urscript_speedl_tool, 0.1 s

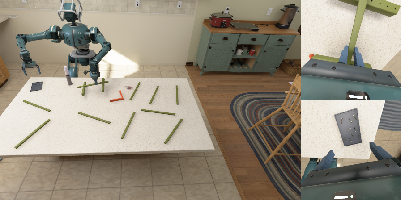R -1102 1018 1561, 0 100 -1, -94 0 -33, 110. L -475 1053 1492, -1 100 -1, -17 1 98, 17. Base. Camera 1150, 3 64 77, 100 -5 0

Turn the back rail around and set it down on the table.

speedl(in_tool([0.000, 0.000, 0.000, 0.00, 0.00, 0.00]), a=5) # right
rq_move(0) # right
speedl(in_tool([-0.022, 0.044, -0.006, -0.13, 0.00, 1.00]), a=5) # left
rq_move(255) # left
set_base([0.000, 0.000, 0.00])
